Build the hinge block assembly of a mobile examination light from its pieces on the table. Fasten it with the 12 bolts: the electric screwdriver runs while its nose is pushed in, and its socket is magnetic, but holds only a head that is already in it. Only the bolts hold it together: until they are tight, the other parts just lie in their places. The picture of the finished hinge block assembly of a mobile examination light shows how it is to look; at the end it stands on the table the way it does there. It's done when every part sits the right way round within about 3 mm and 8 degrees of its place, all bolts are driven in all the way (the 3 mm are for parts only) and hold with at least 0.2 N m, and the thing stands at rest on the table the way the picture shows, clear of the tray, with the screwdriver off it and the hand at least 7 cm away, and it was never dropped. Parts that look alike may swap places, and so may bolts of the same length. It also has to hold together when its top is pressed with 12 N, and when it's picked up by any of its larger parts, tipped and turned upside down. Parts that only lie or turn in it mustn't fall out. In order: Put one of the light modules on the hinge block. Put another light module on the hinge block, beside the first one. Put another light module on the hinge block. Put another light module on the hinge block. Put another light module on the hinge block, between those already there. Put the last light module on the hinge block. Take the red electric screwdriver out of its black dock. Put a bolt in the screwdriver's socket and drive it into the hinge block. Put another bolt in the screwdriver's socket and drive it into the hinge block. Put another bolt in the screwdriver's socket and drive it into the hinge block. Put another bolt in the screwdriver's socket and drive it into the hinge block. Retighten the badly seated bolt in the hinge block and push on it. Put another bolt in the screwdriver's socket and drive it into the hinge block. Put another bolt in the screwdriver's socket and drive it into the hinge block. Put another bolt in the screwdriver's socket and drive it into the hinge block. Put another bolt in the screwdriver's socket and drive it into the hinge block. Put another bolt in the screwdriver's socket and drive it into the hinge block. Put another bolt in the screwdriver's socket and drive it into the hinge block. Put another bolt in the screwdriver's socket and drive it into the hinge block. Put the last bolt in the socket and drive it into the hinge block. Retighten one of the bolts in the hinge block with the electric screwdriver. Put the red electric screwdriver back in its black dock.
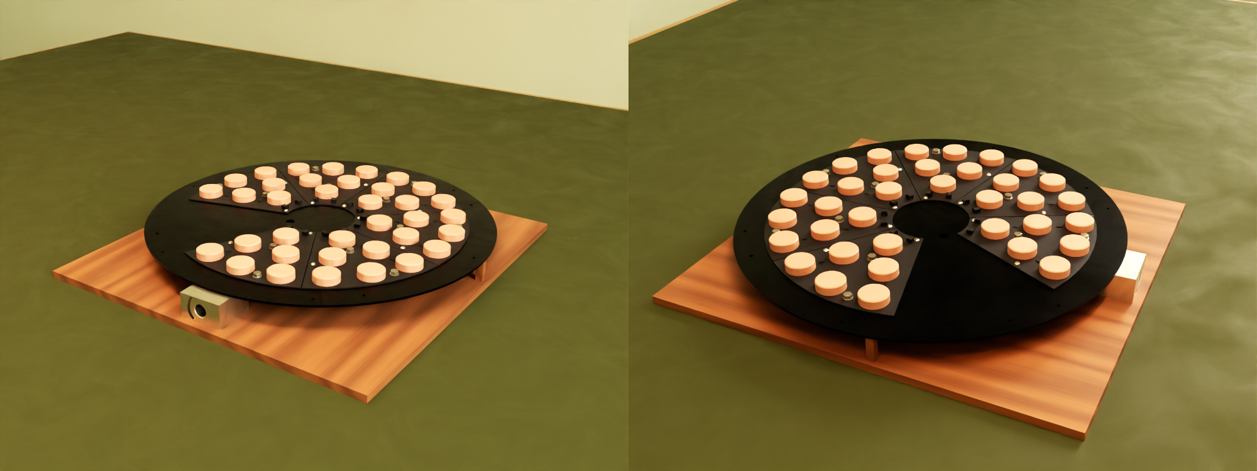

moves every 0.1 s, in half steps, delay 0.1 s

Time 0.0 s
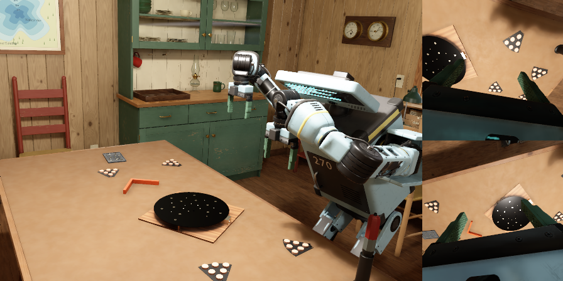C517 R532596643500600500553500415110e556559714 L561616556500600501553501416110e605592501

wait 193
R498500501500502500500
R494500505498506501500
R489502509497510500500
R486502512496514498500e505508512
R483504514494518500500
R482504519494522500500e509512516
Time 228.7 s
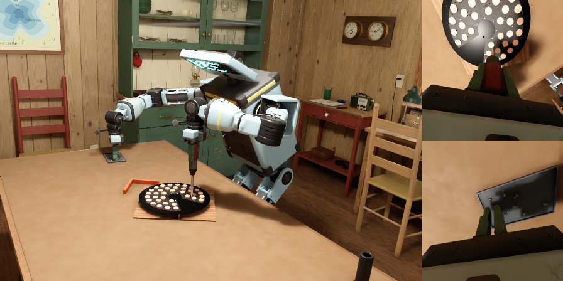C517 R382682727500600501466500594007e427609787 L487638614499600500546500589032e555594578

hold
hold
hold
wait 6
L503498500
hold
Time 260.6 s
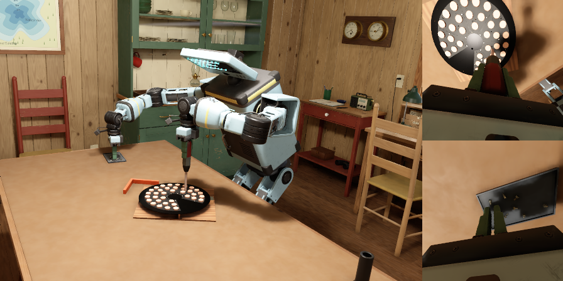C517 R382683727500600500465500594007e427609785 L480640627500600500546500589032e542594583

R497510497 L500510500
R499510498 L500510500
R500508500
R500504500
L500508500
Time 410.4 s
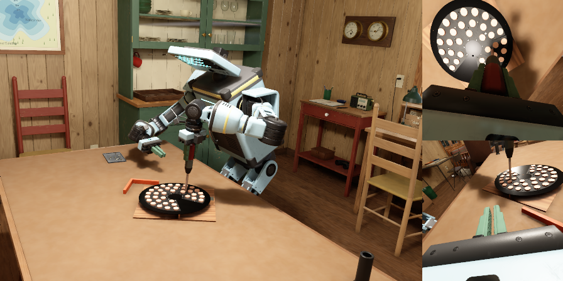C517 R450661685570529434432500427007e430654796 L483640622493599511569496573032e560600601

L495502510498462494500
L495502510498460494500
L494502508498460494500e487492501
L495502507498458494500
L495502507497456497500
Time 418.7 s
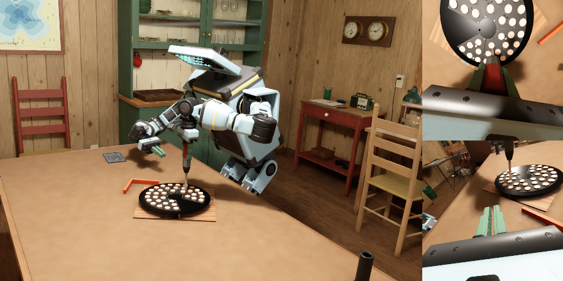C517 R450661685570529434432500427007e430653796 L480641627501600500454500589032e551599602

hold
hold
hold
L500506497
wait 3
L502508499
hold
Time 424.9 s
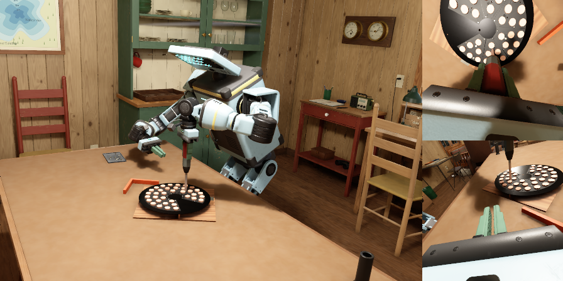C517 R450661685570529434432500427007e430653796 L480641627500600500454500589032e551598602

L502498499
hold
L499500498
L499500498
hold
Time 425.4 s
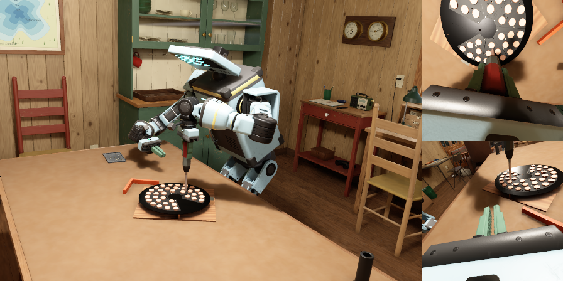C517 R450661685570529434432500427007e430653796 L480640627500600500454500589032e551598602

hold
hold
hold
L500500500
hold
hold
hold
hold
hold
hold
L500498500
hold
hold
hold
hold
hold
hold
hold
hold
hold
hold
L500496500
L500494500
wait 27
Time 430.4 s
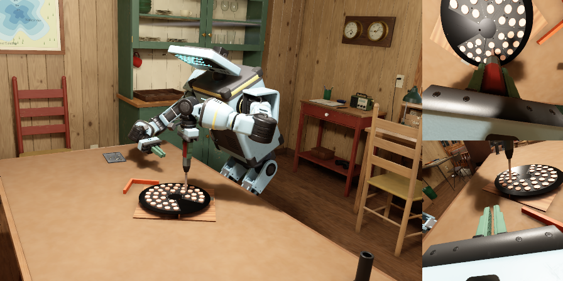C517 R450661685570529434432500427007e430653796 L480640626500600500454500589032e552598602

hold
hold
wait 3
L500500500
L501502502
L501502502
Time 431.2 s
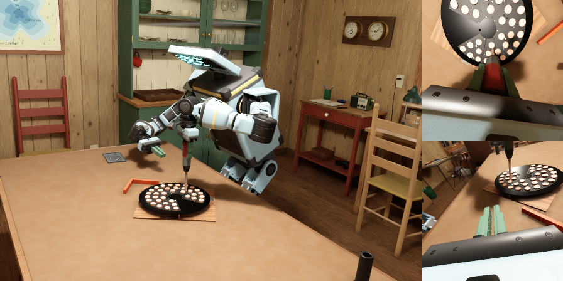C517 R450661685570529434432500427007e430653796 L480640627500600500454500589032e552598602

hold
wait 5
L500500500500498500500
L500500500500492500500
L500500500500486500500
L500500500500478500500
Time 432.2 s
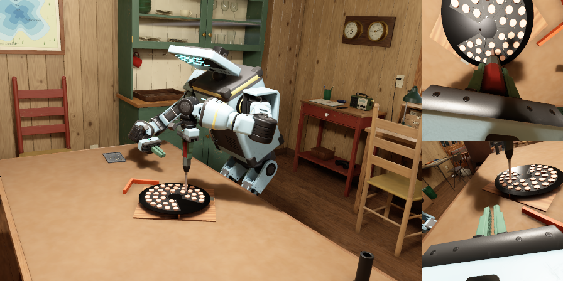C517 R450661685570529434432500427007e430653796 L480640627500600500449500586032e552598602

L500500500500472500500
L500500500500470500500
L500500500500470500500
L500500500500470500500
L500500500500470500500
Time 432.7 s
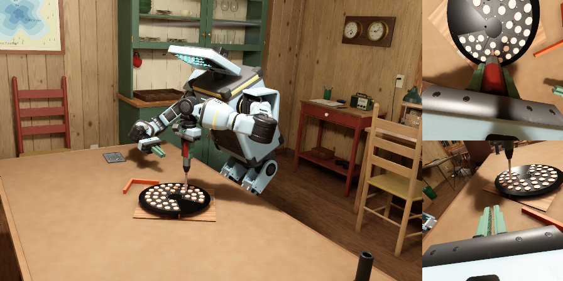C517 R450661685570529434432500427007e430653796 L480640627500600500427500569032e552599602

L500500500500470500500
L498500501500470500500e500494500
L500500500500470500500
L500500500500470500500
L500500500500470500500
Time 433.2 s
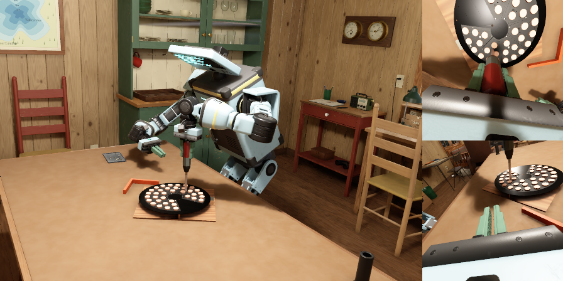C517 R450661685570529434432500427007e430653796 L480640627500600500411500545032e552598602

L500500500500470500500
L500500500500470500500
L500500500500470500500
L500502500500470500500
L500502500500472500500
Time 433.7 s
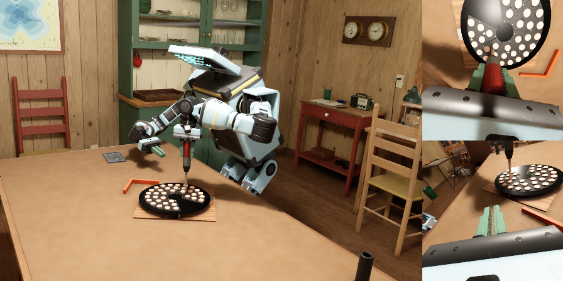C517 R450661685570529434432500427007e430653796 L480640627500600500402501517032e552598602

L500502500500478500500
L500502500500484500500
hold
L500500500500498500500
hold
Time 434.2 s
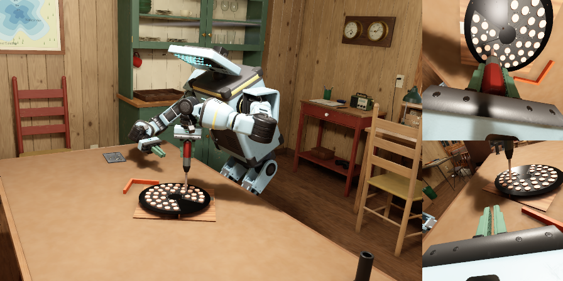C517 R450661685570529434432500427007e430653796 L480640627501600500400501505032e552598602

hold
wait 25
L500502500500508500500
L498502501499522498500
L497502503499540498500e492494499
L495502504497556497500
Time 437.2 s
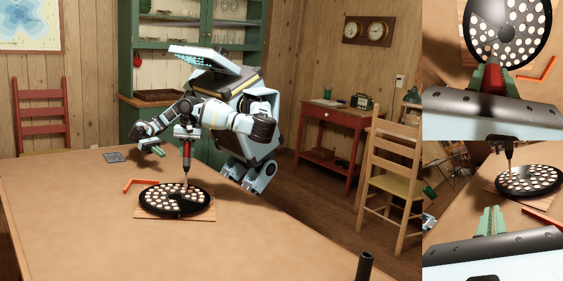C517 R450661685570529434432500427007e430654796 L480640627501600499402501521032e551598602

L495502504499564496500
L495502504499564496500
L495502504499564496500
L495502504499566496500
L495502504500566494500
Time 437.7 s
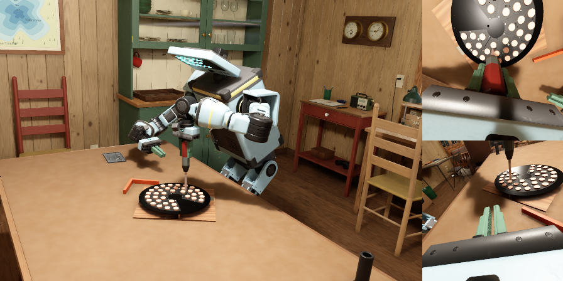C517 R450661685570529434432500427007e430654796 L479640628504600496433506574032e547598602

L495502504500566494500e489496502
L497502505500564494500
L497502505500564494500
L495502504502566493500
L495502504502564493500
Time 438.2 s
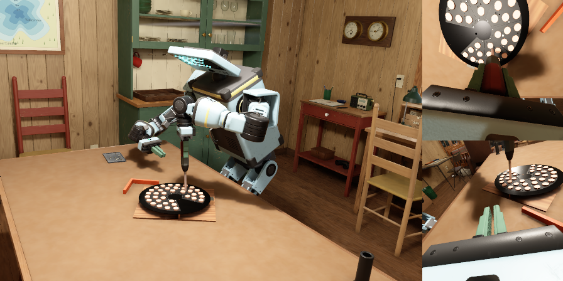C517 R450661685570529434432500427007e430654796 L478640630507599493490508599032e543598603

L495502504502564493500
L495502504502564490500e487490503
L495502504502556493500e491476502
L497502503503544495500
L498500501502526496500
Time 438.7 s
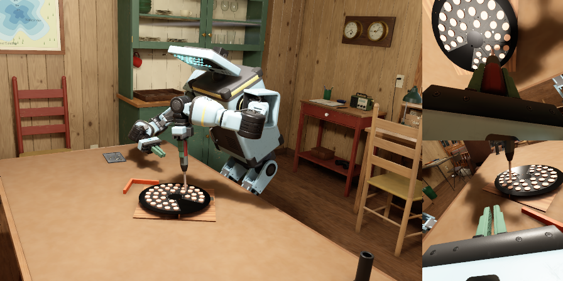C517 R451661685570529435432500427007e430654796 L477641631509599490543505590032e540595603

hold
L500500500500502500500
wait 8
L500502500
L500504500
L500506500
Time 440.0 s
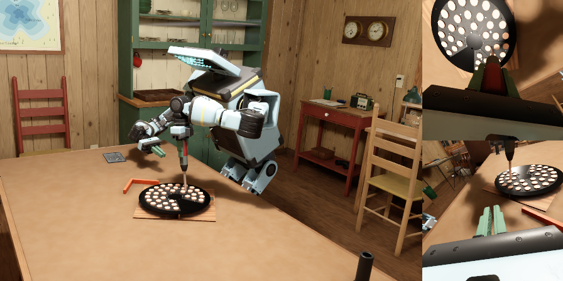C517 R450661685570529434432500427007e430654796 L476641631510599490547505588032e540595603

L500506500
L500508500
L502508499
L502508499
hold
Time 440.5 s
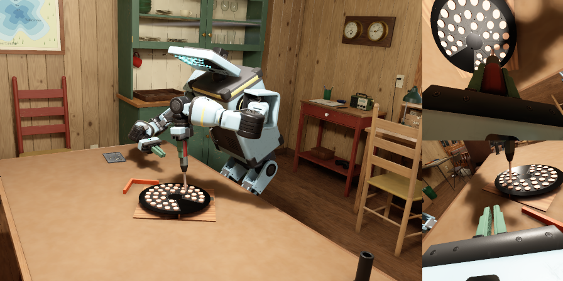C517 R450661685570529434432500427007e430654796 L477641631509599490546505589032e540595603

hold
hold
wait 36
L500504500
L500502500
L500500500
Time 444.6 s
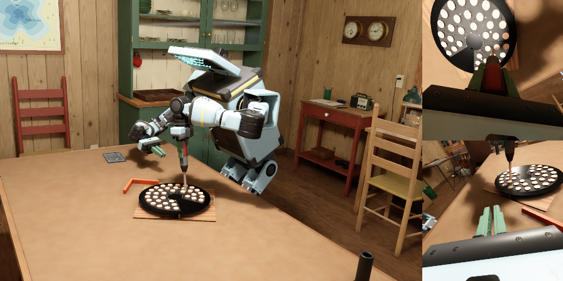C517 R450661685570529434432500427007e430654796 L477641631510599490547505588032e540595603

L502500499
L502500499
hold
hold
L500502500
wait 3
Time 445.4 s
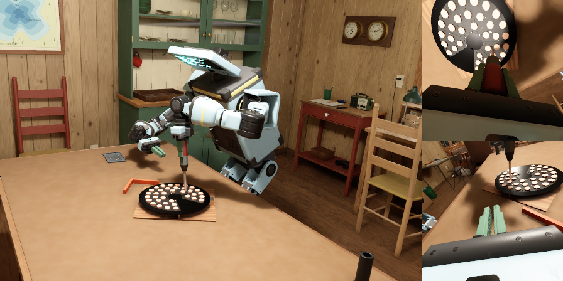C517 R450661685570529434432500427007e430654796 L477641631509599490547505588032e540595603

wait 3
L500502500500496500500
L500502500500492500500e501494502
Re503496500 L500502500498484501500
L500502500498478501500
L500500500497476503500
L502498499497476503500e503492500
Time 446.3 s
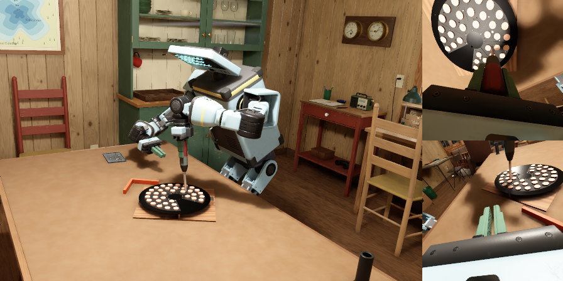C517 R450661685570528435432500427007e430653796 L476641631510599490534507594032e540595603

L502502499498474504500
L502502499497474503500
L500502500498474501500
L500500500498474501500
L500502500497476503500
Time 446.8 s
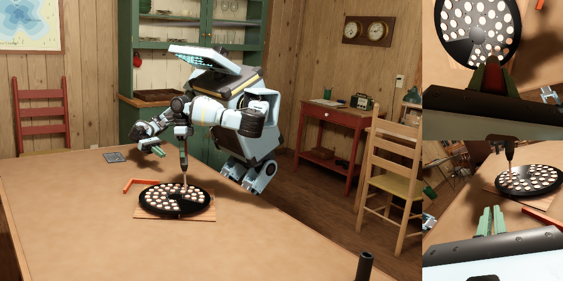C517 R450661685570529434432500427007e430653796 L477641631509599490510509599032e541594603

L500502500497476503500
L500502500497474503500
L500502500498474501500
L502502499498476501500
L502502499497476503500
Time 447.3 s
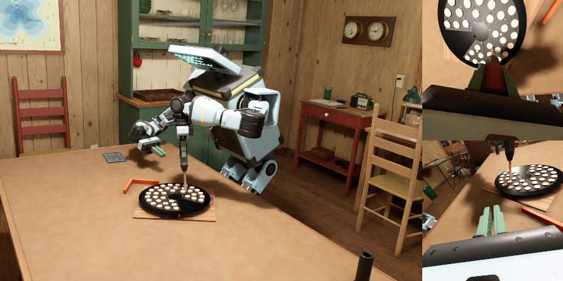C517 R450661685570529434432500427007e430653796 L477641631509599490486512598032e540595603

L502502499497474503500
L500502500498474501500
L500502500498480501500
L500502500498486501500
L500502500498490501500
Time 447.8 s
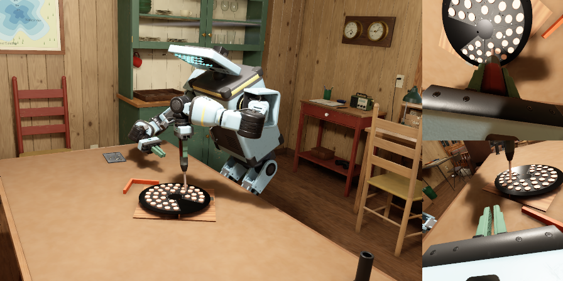C517 R450661685570529434432500427007e430653796 L477641631509599490465513593032e540595603

L500502500500496500500e502494499
hold
hold
hold
hold
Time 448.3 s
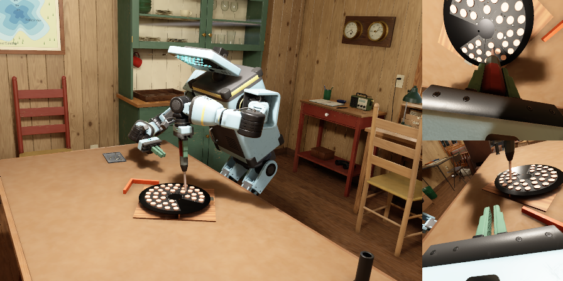C517 R450661685570529434432500427007e430653796 L477641631509599489462513592032e540594603

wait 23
L502502499
L503502497501500502500
L506500495504500505500
L508500491507500505500
L509500489508502506500
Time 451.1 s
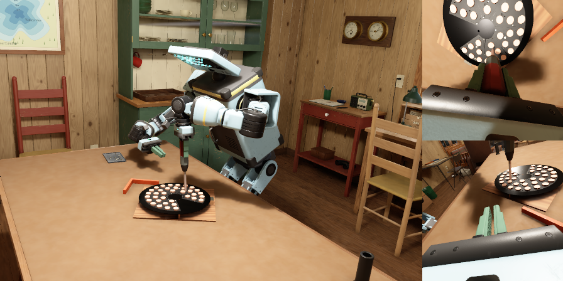C517 R450661685570529434432500427007e430653796 L478640630507599492462510592032e544595603

L512498489509502508500
L511498488509500508500
L509498489508500506500
L508498493505500503500
hold
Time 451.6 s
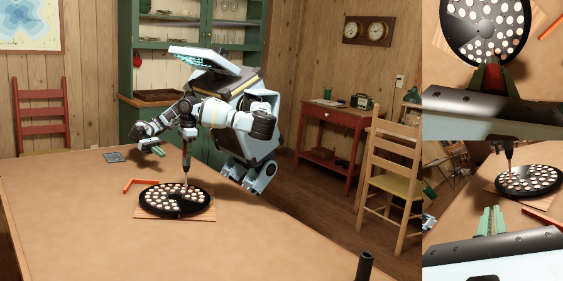C517 R450661685570529434432500427007e430654796 L480640627500600499462501592032e552596601

hold
L500498500500500500500
hold
hold
hold
hold
hold
hold
hold
hold
L500496500
L500494500
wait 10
L500492500
hold
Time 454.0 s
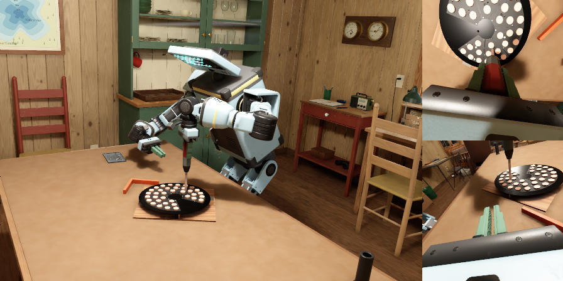C517 R450661685570529434432500427007e430653796 L480640627500600500462500592032e552596601

L500492500
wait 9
L500492500
hold
L500492500500500500500
hold
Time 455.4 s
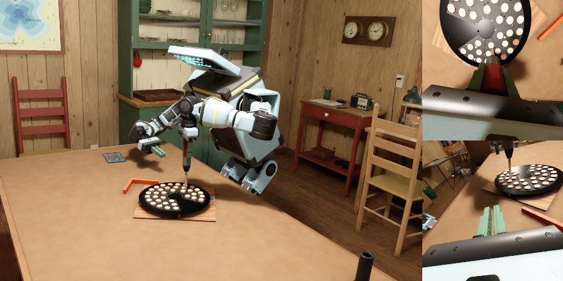C517 R450661685570529434432500427007e430653796 L480639627500600500462500592032e552595601

hold
hold
hold
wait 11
L501498502
hold
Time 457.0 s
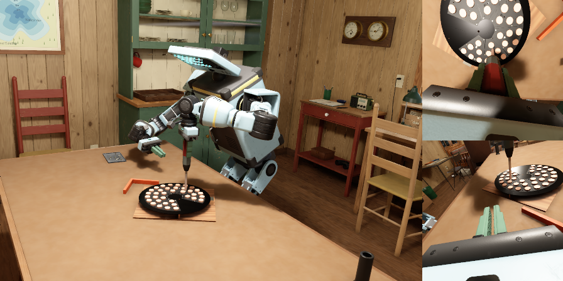C517 R450661685570529434432500427007e430653796 L480639627500600500462500592032e552595601

hold
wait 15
L500498500
L500500500
hold
L500502500
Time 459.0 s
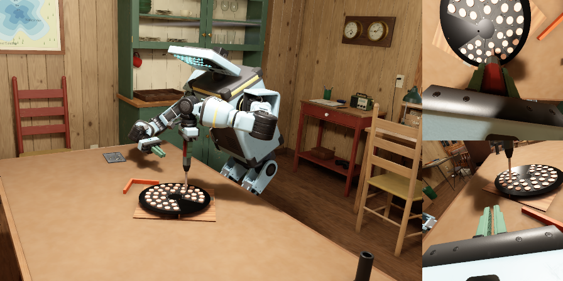C517 R450661685570529434432500427007e430653796 L480639627500600500462500592032e552595601

hold
L501500502
L501500502
hold
hold
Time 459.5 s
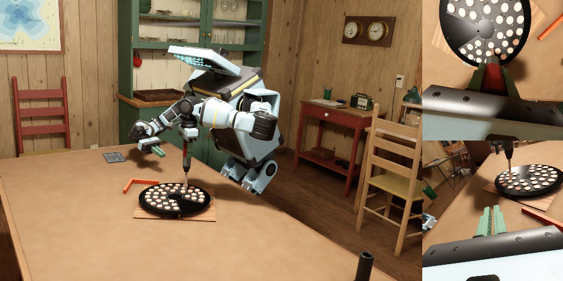C517 R450661685570529434432500427007e430653796 L480640627500600500462500592032e552596601

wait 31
L500498500
L500496500
hold
hold
hold
hold
hold
hold
hold
hold
hold
hold
L501496502500494500500
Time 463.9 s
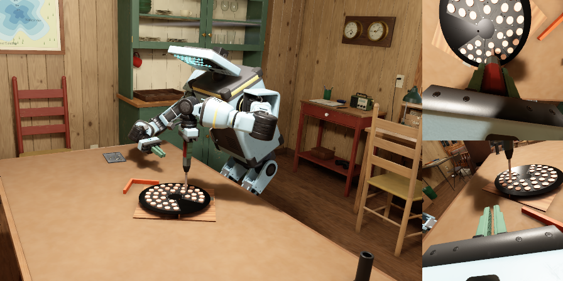C517 R450661685570529434432500427007e430653796 L480640627500600500462500592032e552596601

L501496502500478500500
L500496500502454499500
L500496500502430499500
L501496502500414500500e500494500
L501496502500406500500
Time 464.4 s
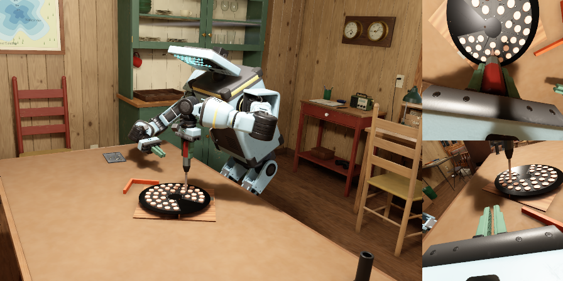C517 R450661685570529435432500427007e430654796 L480640627500600500422500562032e552595601

L500496500500404500500
L500498500500402500500
L500500500500404500500e501494502
Re500498500 L500498500500406500500
L500498500500418500500e500494500
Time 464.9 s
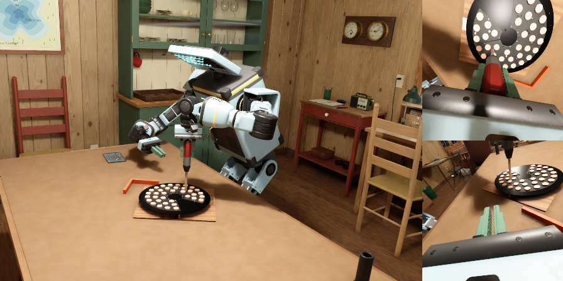C517 R450660685570528434432499427007e430653796 L480639627500600500403500475032e552595602

L503500500502440499500
L500498500500464500500
L500502500500484500500
L500498500500496500500
hold
